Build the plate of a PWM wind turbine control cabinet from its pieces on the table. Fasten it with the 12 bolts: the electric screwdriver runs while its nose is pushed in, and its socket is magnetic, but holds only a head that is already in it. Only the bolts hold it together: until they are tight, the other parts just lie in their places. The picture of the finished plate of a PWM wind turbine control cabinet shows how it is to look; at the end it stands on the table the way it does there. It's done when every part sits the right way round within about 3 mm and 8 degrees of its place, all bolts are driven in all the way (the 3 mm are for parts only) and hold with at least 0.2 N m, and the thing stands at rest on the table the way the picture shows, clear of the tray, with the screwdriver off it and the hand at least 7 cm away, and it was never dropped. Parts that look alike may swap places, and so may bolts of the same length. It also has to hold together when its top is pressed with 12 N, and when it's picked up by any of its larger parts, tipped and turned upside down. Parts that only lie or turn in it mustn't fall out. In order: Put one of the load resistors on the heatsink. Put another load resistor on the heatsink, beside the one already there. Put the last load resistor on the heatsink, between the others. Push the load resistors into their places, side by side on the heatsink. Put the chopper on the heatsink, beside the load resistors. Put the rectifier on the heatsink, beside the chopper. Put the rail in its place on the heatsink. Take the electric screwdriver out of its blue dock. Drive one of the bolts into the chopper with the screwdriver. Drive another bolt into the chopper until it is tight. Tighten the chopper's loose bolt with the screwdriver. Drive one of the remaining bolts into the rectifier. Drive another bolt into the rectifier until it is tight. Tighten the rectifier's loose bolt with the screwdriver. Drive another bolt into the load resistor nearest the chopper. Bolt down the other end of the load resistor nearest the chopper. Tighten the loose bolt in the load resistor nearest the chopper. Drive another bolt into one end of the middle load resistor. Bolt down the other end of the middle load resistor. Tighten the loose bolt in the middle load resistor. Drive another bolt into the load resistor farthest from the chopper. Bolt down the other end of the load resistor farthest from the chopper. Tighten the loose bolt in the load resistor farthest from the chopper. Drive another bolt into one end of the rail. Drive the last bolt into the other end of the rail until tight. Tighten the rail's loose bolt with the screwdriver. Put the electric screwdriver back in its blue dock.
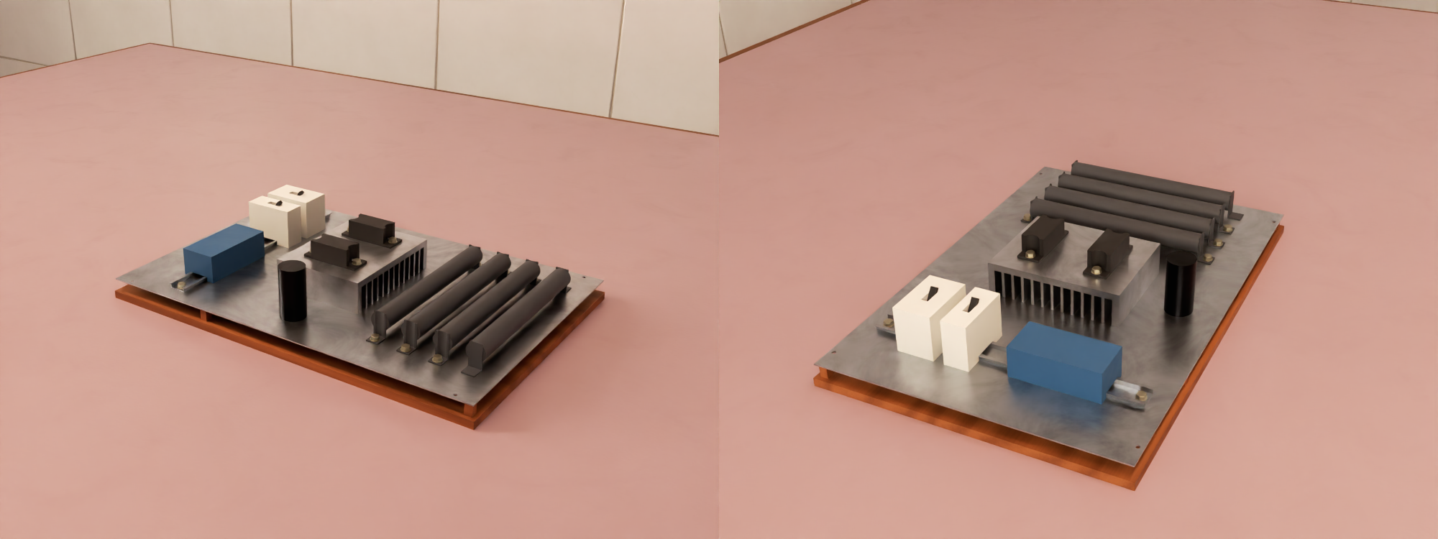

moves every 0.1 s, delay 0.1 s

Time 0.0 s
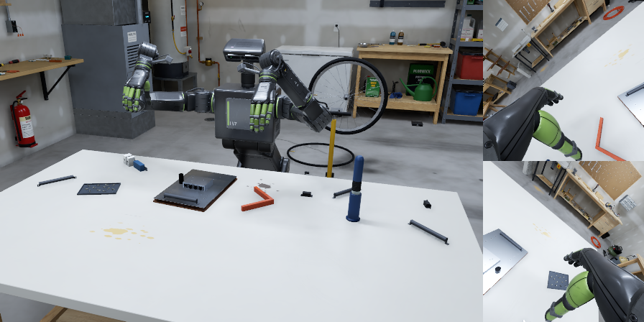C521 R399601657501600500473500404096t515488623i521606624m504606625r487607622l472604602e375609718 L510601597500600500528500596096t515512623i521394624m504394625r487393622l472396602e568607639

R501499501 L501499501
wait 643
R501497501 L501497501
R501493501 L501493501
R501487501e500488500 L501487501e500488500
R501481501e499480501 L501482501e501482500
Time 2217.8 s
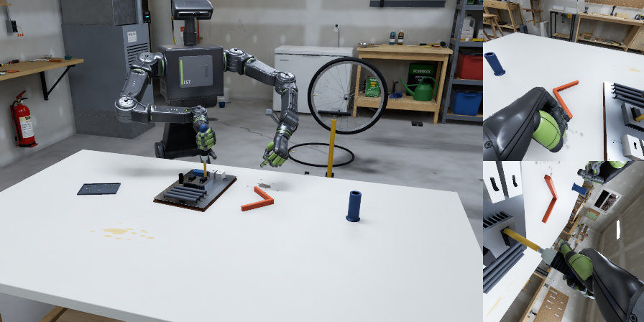C521 R453635624456528415590507456000t564597577i521531575m505528563r489528560l473538570e379608674 L517656640437577491474490596000t521456580i517453624m506456574r490460566l478462560e546594741

hold
hold
hold
hold
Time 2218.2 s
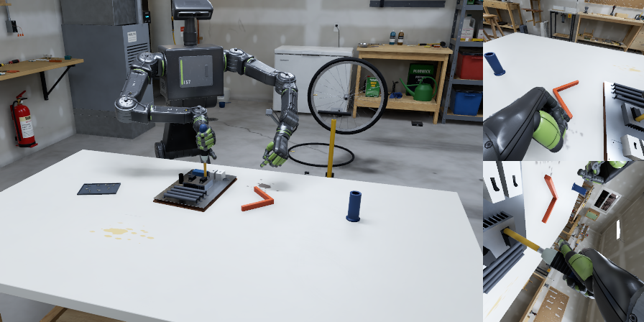C521 R453635624456528415590507456000t564597577i521531575m505528563r489528560l473538570e378608674 L517656640437577491474490596000t521456580i517453624m506456574r490460566l478462560e546594741

hold
hold
hold
Rr500502495
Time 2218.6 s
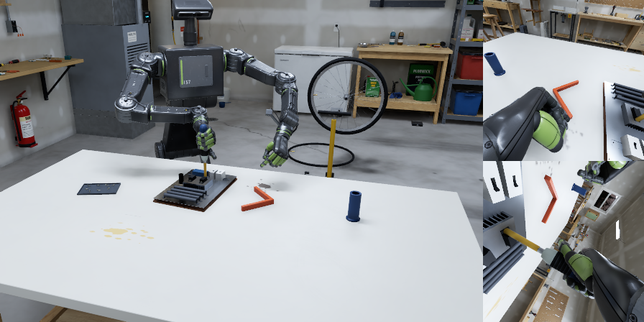C521 R453635624456528414590507457000t565597577i521532575m505529563r489528560l473538571e378608674 L517656640437577491474490596000t521456580i517453624m506456574r490460566l478462560e546594741

hold
hold
hold
hold
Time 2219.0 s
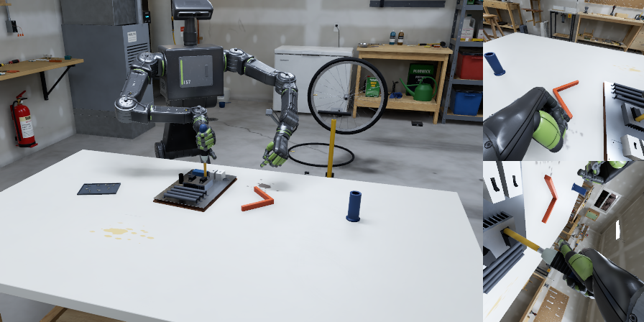C521 R453635624456528415590507456000t564597577i521531575m505528563r489528559l473538570e378608674 L517656640437577491474490596000t521456580i517453624m506456574r490460566l478462560e546594741

R499503500
hold
hold
R498503501
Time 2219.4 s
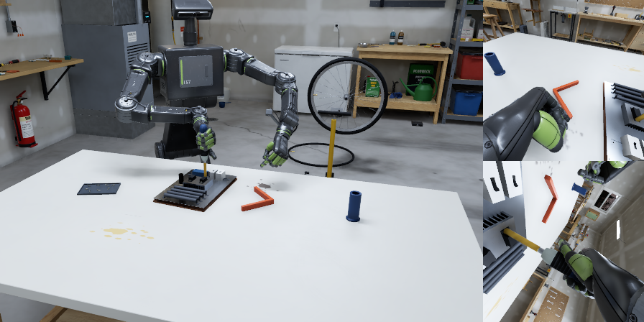C521 R453635624456528415590507456000t564597577i521531575m505528563r489528559l473538570e379608674 L517656640437577491474490596000t521456580i517453624m506456574r490460566l478462560e546594741

Re502499499
hold
hold
hold
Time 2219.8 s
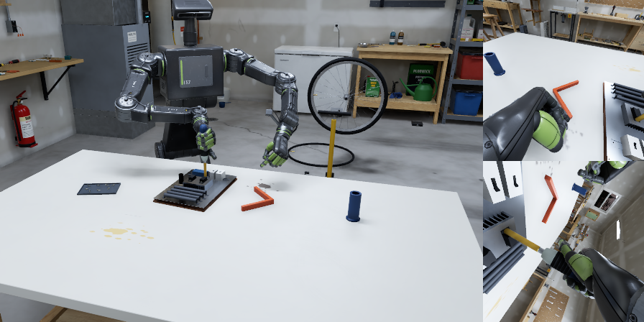C521 R453635624456528415590507456000t564597577i521531575m505528563r489528559l473538570e379608674 L517656640437577491474490596000t521456580i517453624m506456574r490460566l478462560e546594741

hold
hold
hold
hold
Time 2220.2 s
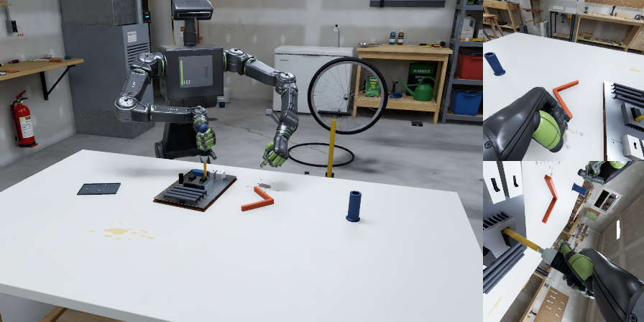C521 R453635624456528415590507456000t564597577i521531575m505528563r489528559l473538570e379608674 L517656640437577491474490596000t521456580i517453624m506456574r490460566l478462560e546594741

hold
hold
hold
hold
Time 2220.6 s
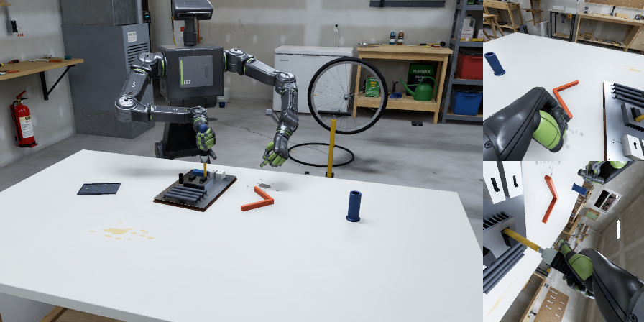C521 R453635624456528415590507456000t564597577i521531575m505528563r489528559l473538570e379608674 L517656640437577491474490596000t521456580i517453624m506456574r490460566l478462560e546594741

hold
hold
hold
hold
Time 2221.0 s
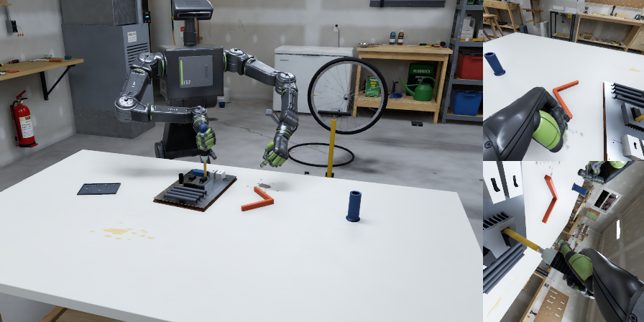C521 R453635624456528415590507456000t564597577i521531575m505528563r489528559l473538570e379608674 L517656640437577491474490596000t521456580i517453624m506456574r490460566l478462560e546594741

hold
hold
hold
hold
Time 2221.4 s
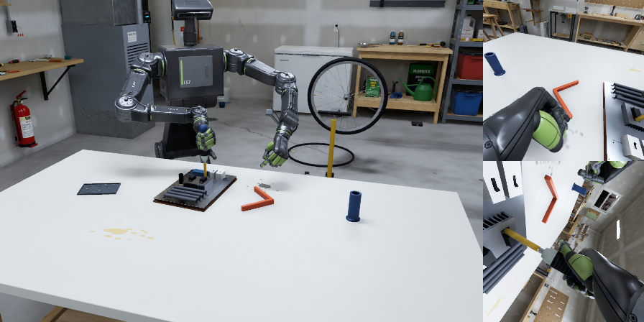C521 R453635624456528415590507456000t564597577i521531575m505528563r489528559l473538570e379608674 L517656640437577491474490596000t521456580i517453624m506456574r490460566l478462560e546594741

hold
hold
hold
hold
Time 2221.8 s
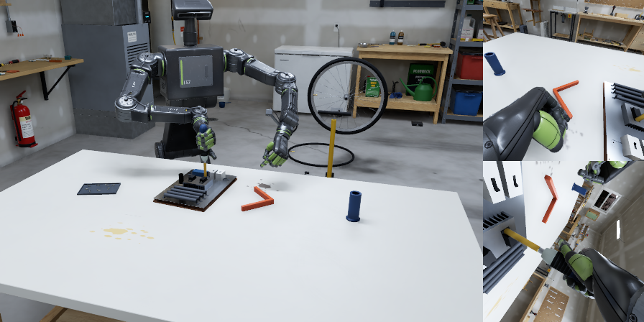C521 R453635624456528415590507456000t564597577i521531575m505528563r489528559l473538570e379608674 L517656640437577491474490596000t521456580i517453624m506456574r490460566l478462560e546594741

hold
hold
hold
R499498501
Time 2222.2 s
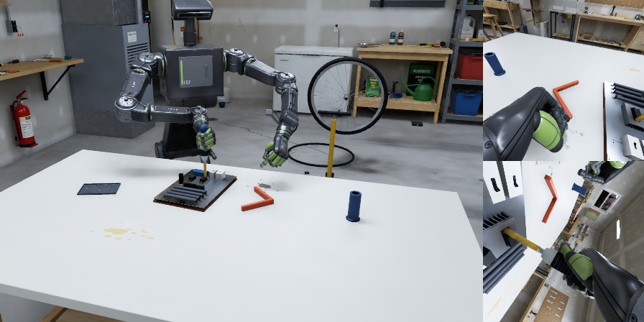C521 R453635624456528415590507456000t564597577i521531575m505528563r489528559l473538570e379608674 L517656640437577491474490596000t521456580i517453624m506456574r490460566l478462560e546594741

R499494501
R499494502
R500494502
R500492502
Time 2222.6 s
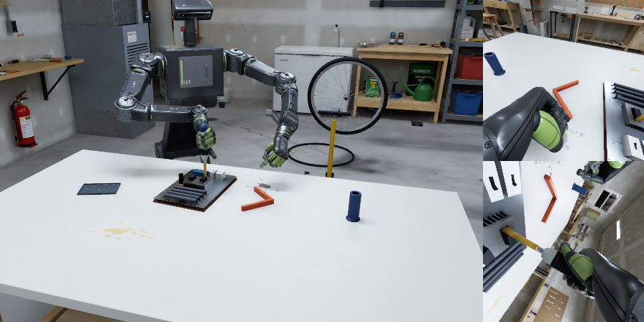C521 R453634624456528415589507456000t564597577i521531575m505528563r489528559l473538570e379607673 L518656640437577491474489596000t521456580i517453624m506456574r490460566l478462560e546594741

R499489502
R499487501
R499485500
R500489500
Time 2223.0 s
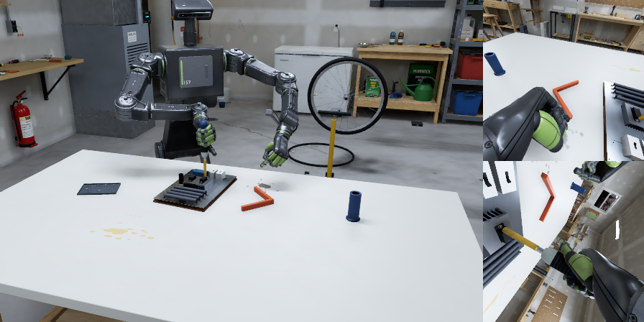C521 R453630625456527414589507456000t565597577i521531575m505528563r489528559l473538570e379606673 L517656640437577491474490596000t521456580i517453624m506456574r490460566l478462560e546594741

R500495501
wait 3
R499498501
hold
hold
